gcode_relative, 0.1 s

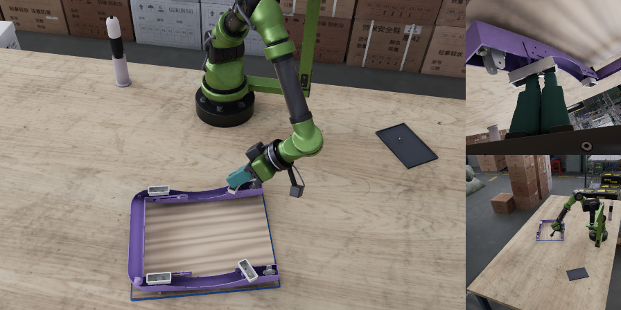R 329 88 70, 0 -71 -70, 95 -23 23, 6. Camera 1114 230 961, -69 -13 -71, -18 98 0

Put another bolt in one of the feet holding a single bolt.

G91 G1 X0.0 Y0.0 Z-0.8 A0.0 B0.0 C0.0 S3.9
